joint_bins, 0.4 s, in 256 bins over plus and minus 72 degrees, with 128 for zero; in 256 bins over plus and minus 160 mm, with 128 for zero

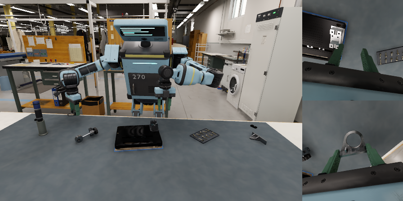R joints 57 68 -31 114 73 -98 72, 424 -410 855, 0 -1 -100, -62 -78 1, 63. L joints 103 36 -76 113 -99 100 -94, 454 141 913, 2 0 -100, -19 98 -1, 45. Torso joints 404. Base. Camera 1337 122 1271, -94 -6 -33, -7 100 1

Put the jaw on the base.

156 107 101 125 125 121 161 123 128 128 128 128 128 128 128 104 128 128 128 128
